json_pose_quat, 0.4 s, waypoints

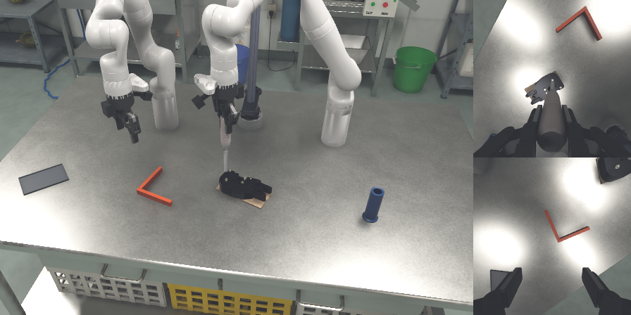R 431 -323 231, 0 0 -100, 67 75 0, 85. L 394 -28 269, 0 0 -100, -80 -60 0, 30. Camera 1390 157 978, -76 -12 -64, -15 99 0
{"right": {"position": [0.431, -0.323, 0.231], "rotation": [0.003, 0.357, 0.934, -0.001], "gripper": 0.085}, "left": {"position": [0.394, -0.028, 0.269], "rotation": [0.001, -0.896, 0.445, 0.002], "gripper": 0.030}}

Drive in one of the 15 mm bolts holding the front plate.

{"right": {"rotation": [-0.003, 0.357, 0.934, 0.002]}, "left": {"position": [0.395, -0.028, 0.249], "rotation": [0.000, -0.896, 0.445, 0.001], "gripper": 0.020}}
